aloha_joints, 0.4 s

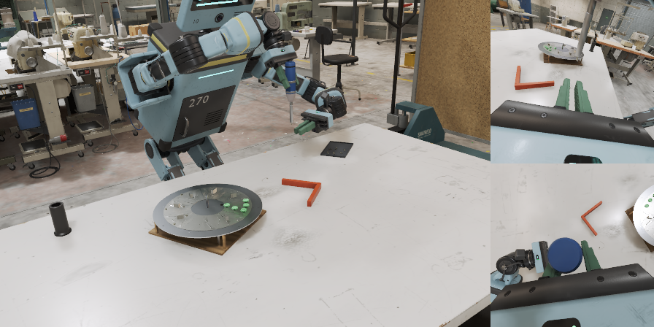R joints 141 8 -83 95 -100 97 -94, 520 37 314, 50 0 -87, 0 -100 0, 34. L joints 77 44 -53 96 -48 52 -75, 519 79 137, 0 -98 -18, -100 1 -1, 11. Torso joints 354. Base. Camera 1489 -1026 645, -69 60 -39, 67 74 -6
[1.337, 0.763, -0.928, 1.677, -0.830, 0.904, -1.301, 0.10, 2.456, 0.133, -1.445, 1.652, -1.737, 1.685, -1.641, 0.31, 0.354, 0.000, 0.000, 0.000]

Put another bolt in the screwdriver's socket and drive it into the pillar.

[1.673, 0.835, -1.215, 1.762, -1.293, 1.059, -0.910, 0.10, 2.427, 0.374, -1.436, 1.864, -1.739, 1.683, -1.671, 0.00, 0.354, 0.000, 0.000, 0.000]
